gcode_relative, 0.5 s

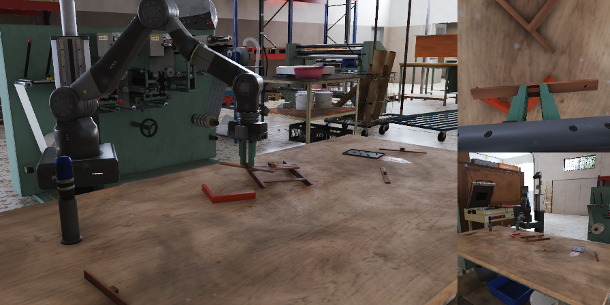R 453 489 102, 0 -1 -100, 78 63 -1, 17. Base. Camera 1611 68 420, -93 29 -23, 30 95 -1

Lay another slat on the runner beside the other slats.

G91 G1 X-94.8 Y68.3 Z-2.7 A-0.1 B0.1 C17.4 S0.0
